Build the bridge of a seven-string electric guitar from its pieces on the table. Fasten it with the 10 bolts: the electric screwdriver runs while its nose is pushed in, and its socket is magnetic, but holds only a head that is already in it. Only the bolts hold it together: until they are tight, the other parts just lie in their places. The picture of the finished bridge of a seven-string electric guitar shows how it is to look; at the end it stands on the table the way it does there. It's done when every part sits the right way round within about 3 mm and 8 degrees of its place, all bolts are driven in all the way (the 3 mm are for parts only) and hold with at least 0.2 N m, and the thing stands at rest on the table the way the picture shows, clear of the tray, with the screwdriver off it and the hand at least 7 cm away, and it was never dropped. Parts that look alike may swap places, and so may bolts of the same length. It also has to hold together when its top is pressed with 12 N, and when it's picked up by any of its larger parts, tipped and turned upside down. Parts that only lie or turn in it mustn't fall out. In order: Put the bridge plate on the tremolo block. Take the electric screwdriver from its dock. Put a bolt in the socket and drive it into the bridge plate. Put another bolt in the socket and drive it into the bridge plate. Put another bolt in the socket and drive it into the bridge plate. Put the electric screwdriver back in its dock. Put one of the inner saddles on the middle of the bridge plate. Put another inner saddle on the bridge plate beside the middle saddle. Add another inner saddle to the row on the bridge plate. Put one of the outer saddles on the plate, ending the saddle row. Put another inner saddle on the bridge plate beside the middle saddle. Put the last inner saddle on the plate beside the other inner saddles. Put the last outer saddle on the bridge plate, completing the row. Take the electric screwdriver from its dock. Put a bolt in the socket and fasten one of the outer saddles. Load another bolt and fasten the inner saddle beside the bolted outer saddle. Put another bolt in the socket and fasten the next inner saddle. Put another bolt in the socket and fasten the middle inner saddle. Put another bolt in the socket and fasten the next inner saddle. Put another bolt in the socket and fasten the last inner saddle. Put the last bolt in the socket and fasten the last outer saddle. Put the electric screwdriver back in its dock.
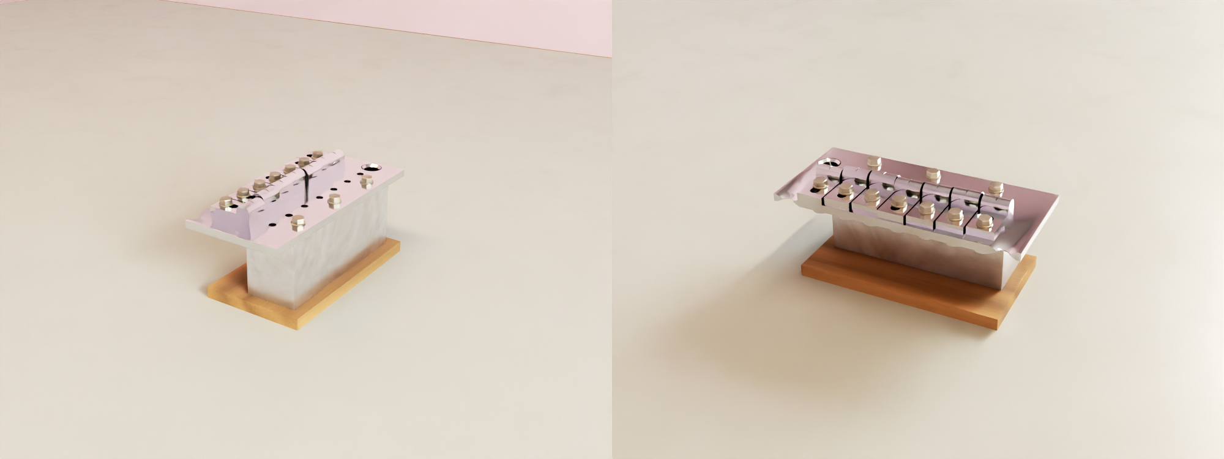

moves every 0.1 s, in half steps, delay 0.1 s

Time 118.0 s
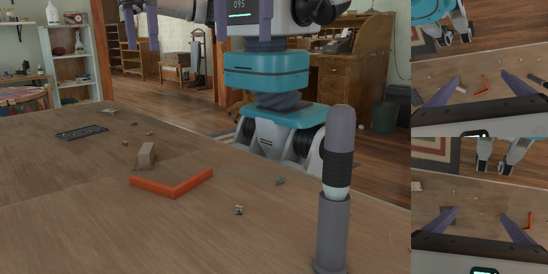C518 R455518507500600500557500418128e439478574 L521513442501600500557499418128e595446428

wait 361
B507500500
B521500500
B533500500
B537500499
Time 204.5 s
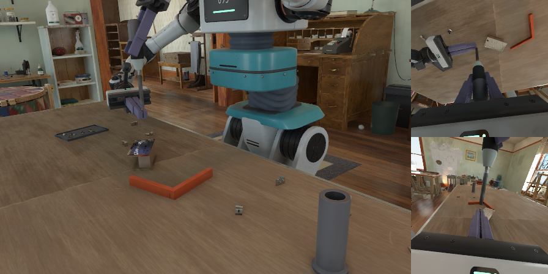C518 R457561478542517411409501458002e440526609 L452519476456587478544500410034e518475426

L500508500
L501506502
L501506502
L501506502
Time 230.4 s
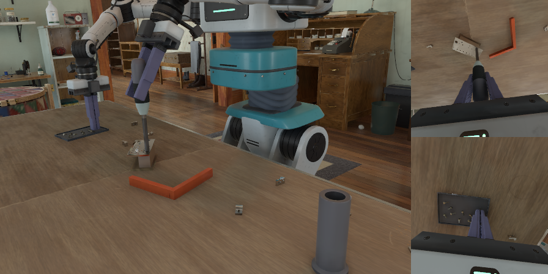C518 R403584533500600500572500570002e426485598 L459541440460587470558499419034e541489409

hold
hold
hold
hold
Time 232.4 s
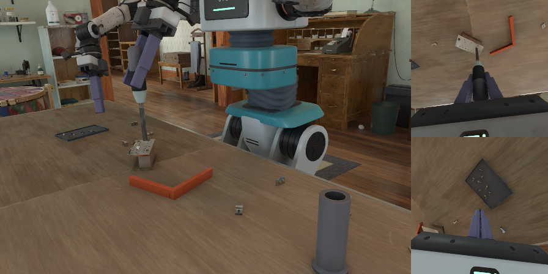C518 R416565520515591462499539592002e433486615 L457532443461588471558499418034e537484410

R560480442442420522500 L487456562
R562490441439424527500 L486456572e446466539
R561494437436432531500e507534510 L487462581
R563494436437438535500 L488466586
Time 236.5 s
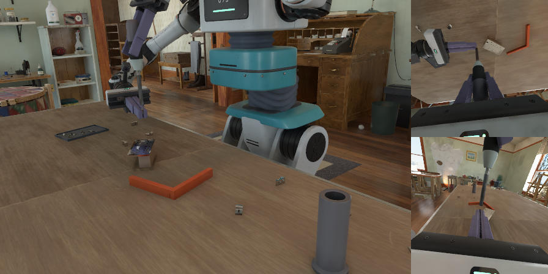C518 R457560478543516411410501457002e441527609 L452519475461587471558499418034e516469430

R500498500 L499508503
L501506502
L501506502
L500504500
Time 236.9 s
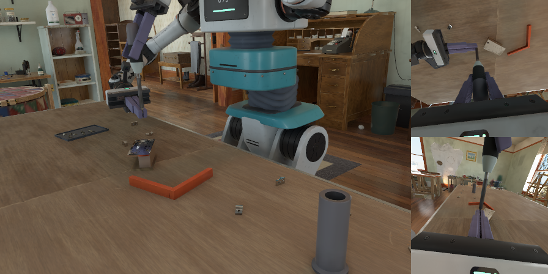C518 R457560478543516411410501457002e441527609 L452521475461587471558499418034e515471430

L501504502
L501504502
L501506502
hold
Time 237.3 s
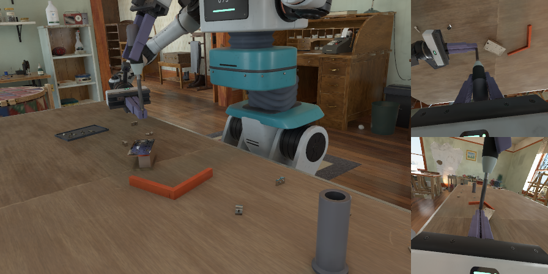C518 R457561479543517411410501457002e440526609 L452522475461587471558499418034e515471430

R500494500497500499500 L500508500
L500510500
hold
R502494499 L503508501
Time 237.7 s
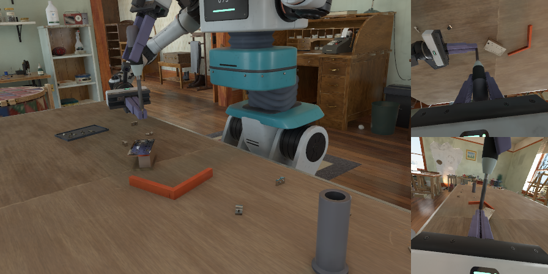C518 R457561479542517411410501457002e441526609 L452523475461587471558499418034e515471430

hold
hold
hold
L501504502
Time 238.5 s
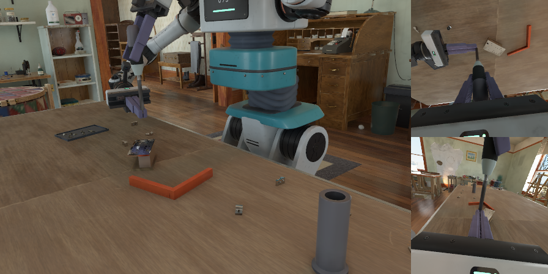C518 R457560478543516411410501457001e441527609 L452522475461587471558498418034e515471430

L498500501
hold
hold
hold
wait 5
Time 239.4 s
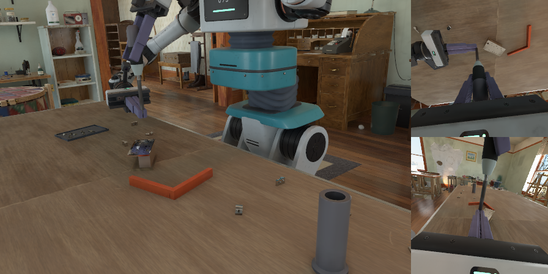C518 R457560478543516411410501457001e441527609 L452522475462588471558498418034e515471430

hold
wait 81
R500500500500500500514
R500500500500500500511
hold
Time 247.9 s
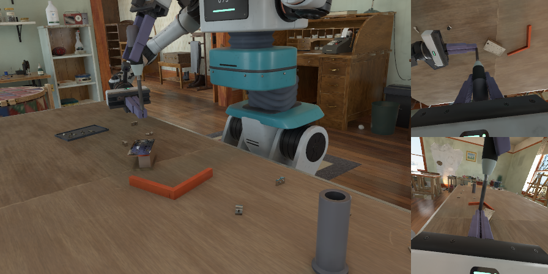C518 R457560479543516411410501457002e441527609 L452522475462588471558498418034e515471430

hold
hold
hold
hold
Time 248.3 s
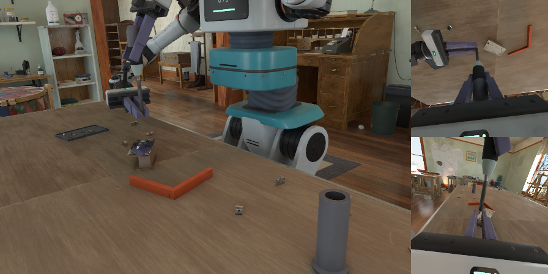C518 R457560478543516411410501457013e441527609 L452523475461587471558499418034e515471430

hold
hold
R499500506 L500496500
R496498512502500499500 L500494500
R489496519505502497500 L502488499
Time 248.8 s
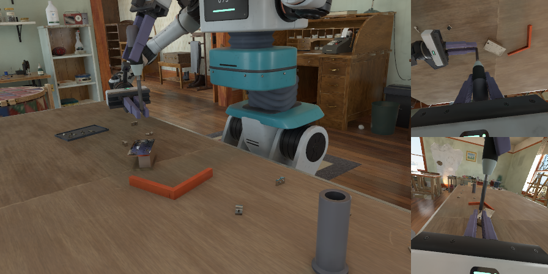C518 R457560479543516411410501457013e441527609 L452522475461588471558499418034e515471430

R478496525513504491500 L503488493499500498500
R466498532524508482500 L504492481501500497500
R458500538537512473504 L503498464501500494500
R452504540549518462500 L501504448499500491500
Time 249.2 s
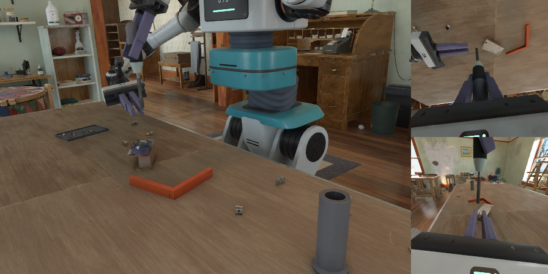C518 R450559487540527412409521464013e439517614 L452521471463589471557497418034e517471427

R445508537557526456500 L499516438499498488500e524506474
R444512538562532453497 L501530434499500488500
R442512539565536453500 L506538433499500488500
R440512540566544455500e482434488 L507542439500500490500
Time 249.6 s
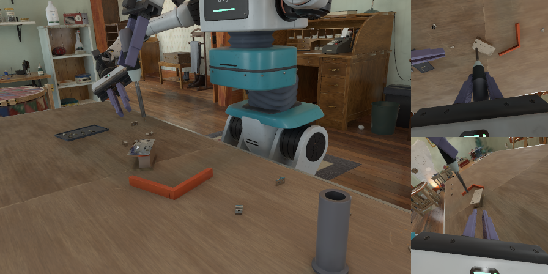C518 R439561494536549420417556497017e435505616 L452526459470591471557492418034e521473423

R439510539565550456500 L504540449500500493500
R439510539564556459500 L501534463498500494500
R439510539565562463500 L502526477499500496500
R436510538561570468500 L500514490
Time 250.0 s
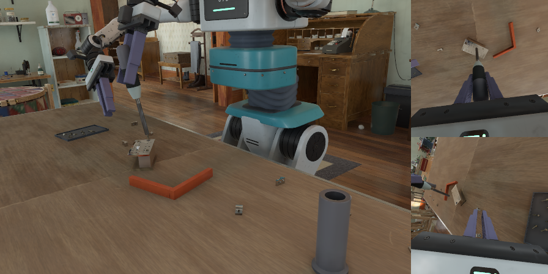C518 R424563503526576441454564562014e431490611 L453535448476593471557489418034e526479418

R436512538560574474504e484450458 L501506497
R439514539556576479500 L500500500
R441518535553580486500
R445530533551582490500e487464434
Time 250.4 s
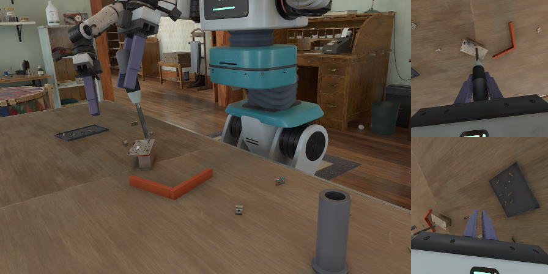C518 R410567511513593466510533594014e428481601 L453536448476593471557489418034e526479418

R448538530545580496504 L500498500
R456540525540572502497e488500436
R469540519532562505500
R478540515524546503500
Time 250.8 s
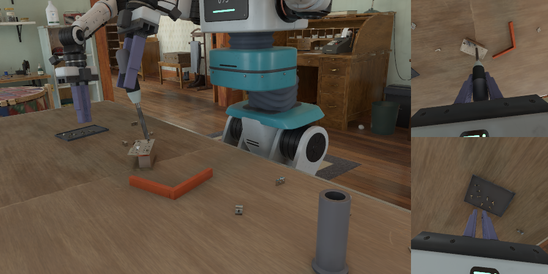C518 R401574516503599489555507583015e425478590 L453536447476593471557489418034e526480418

R485532510517532503500e496516466
R493522507509518503500 Le498494501
R497512502e498516497
R499506498501502502500
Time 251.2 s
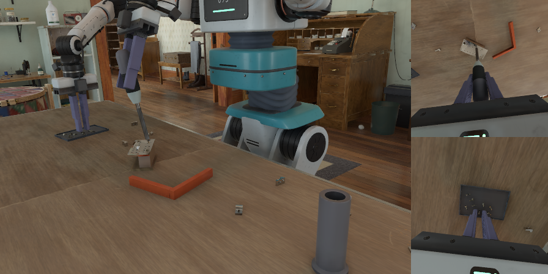C518 R398580518500600500571500571015e424482582 L453536448476593471557489418034e526479418

hold
hold
hold
hold
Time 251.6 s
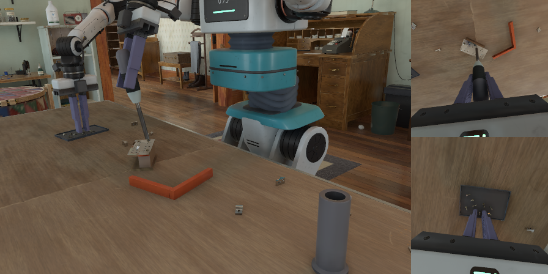C518 R398581518500600500571500570015e424483582 L453536447476593471557489418034e526480418

hold
R501500502
hold
hold
hold
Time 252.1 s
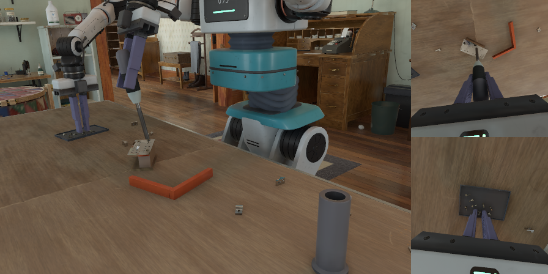C518 R398581518500600500571500570015e424483582 L453536447476593471557489418034e526480418

hold
hold
hold
hold
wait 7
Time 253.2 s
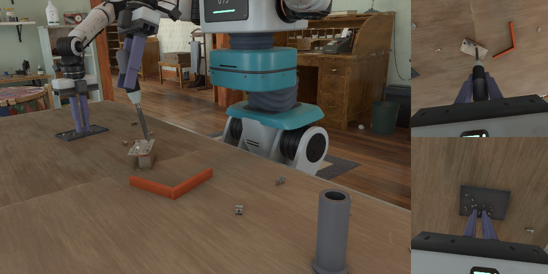C518 R398581518500600500571500570015e424483582 L453536447476593471557489418034e526480418

hold
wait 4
R500500500500500500496
R497500499
R497502499 L501502502
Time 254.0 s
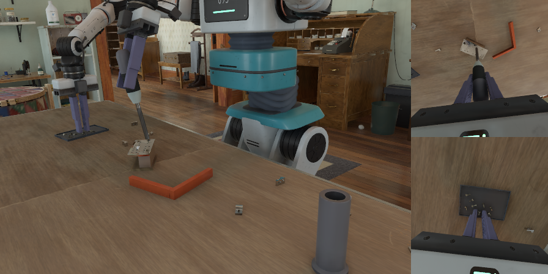C518 R398581518500600500571500570015e424483582 L453536447476593471557489418034e526480418

R500506500 L503504501502500499500
R502508499498502501500 L502506499
R503510501 L501506497
R501512502 L500506500
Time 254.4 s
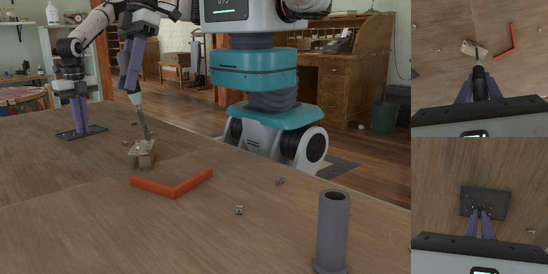C518 R398582518500600500572500570011e424483582 L453537447476593472557490418034e526481417

R502510499 L498502501
R501506497499500498489
L497498499
R500502500500500500500
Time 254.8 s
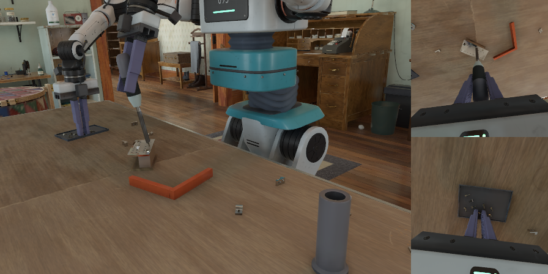C518 R398584518500600499572500569011e424484581 L453538447476593472557490418034e526481418

L498498501499500503500
L506498501498500508500
L517496500500500517500e533498478
L526496499500500522500
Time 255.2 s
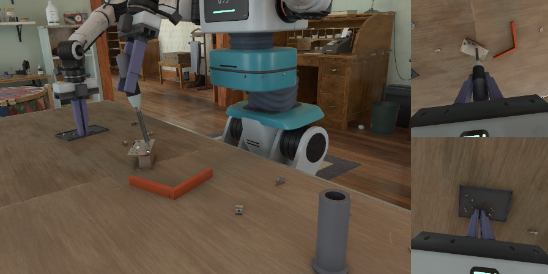C518 R398584518500600500572500569006e424484581 L453538447474592471557490418034e527481417

L524494500502500521500
L517496500500500514500
L509498499500500507500
hold
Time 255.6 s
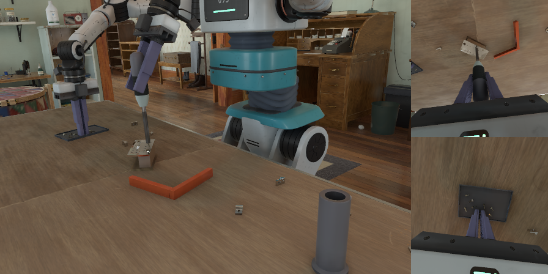C518 R398584518500600500572500569006e424484581 L459538447461588471557499418034e536482411

hold
L498498501
hold
hold
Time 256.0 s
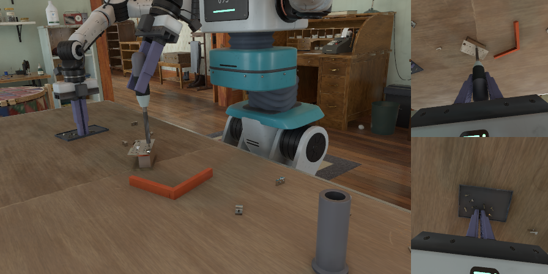C518 R398584518500600500572500569006e424484581 L459538447461588472558499418034e536482411

hold
hold
hold
hold
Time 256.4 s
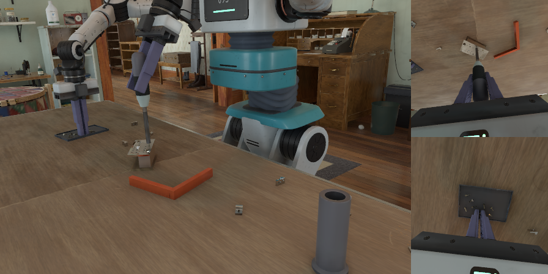C518 R398584518500600500572500569006e424484581 L459538447461588472558499418034e536482411

hold
hold
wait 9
R500498500 L500498500
R501492502500498500500 L503498501
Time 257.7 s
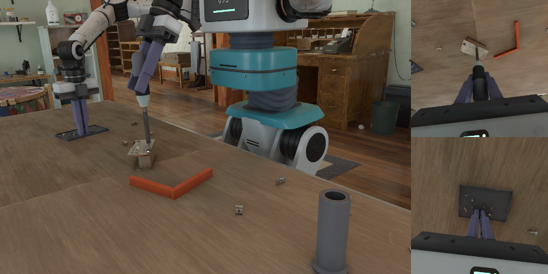C518 R398584518500600500572500569006e424484581 L459538447461588472558499418034e536482411

R500486507500494500500
R500486514500488500500 L503500501
R503492522500478500500 L500502500
R507500529500472500500 L500504500
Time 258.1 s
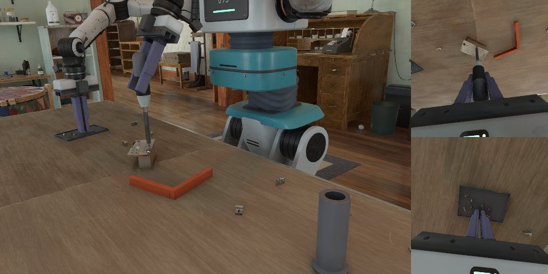C518 R398582520500600500567501574006e424483583 L459538447461587472558499418034e537483411

R507502532500470500500
R505500533500468500500 L503502501
R504498531502468499500 L503502501
R504498531502470499500 L501506502
